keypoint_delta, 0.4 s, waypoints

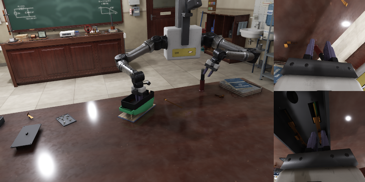R -21 666 1342, 1 100 1, 81 0 -59, 14. L 511 566 1521, -44 90 4, -71 -38 59, 30. Base. Camera 779, -2 41 91, 100 6 0

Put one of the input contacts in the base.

R500489500 L511523501533513529515504496 B500500500
